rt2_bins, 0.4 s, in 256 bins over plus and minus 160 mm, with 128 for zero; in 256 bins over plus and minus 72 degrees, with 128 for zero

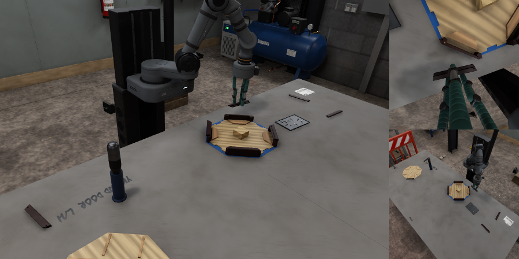R 339 307 76, -1 0 -100, 35 -94 0, 32. Base. Camera 1186 -754 715, -63 57 -52, 65 76 4

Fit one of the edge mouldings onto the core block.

0 153 102 122 128 127 73 209 128 128 128
